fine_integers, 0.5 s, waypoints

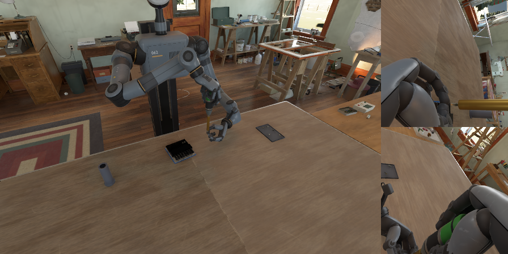R 515 85 296, 0 3 -100, 77 64 2, 25, tips 17 18 123, 25 59 125, 6 62 124, -14 43 56. L 512 72 104, -15 -98 13, -84 20 50, 0, tips 17 -39 107, 24 -49 108, 6 -44 71, -13 -41 62. Base. Camera 1181 -288 722, -74 30 -60, 38 92 -2
51457,8538,29585,-13235,-28375,-465,2538,1662,1837,12340,2455,5870,12476,560,6180,12428,-1354,4251,5603,51154,7199,10364,12273,-8348,7196,0,1709,-3858,10741,2416,-4948,10814,560,-4394,7052,-1324,-4077,6243,0,0,0

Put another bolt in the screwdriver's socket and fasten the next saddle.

51423,8533,29703,-13237,-28382,-458,1060,1900,4740,11539,2460,4837,12107,560,4293,11440,-1340,4231,5642,51129,7195,10382,12275,-8353,7203,0,1776,-3892,10737,2428,-4853,10746,560,-4394,7064,-1337,-4058,6203,12,-5,3
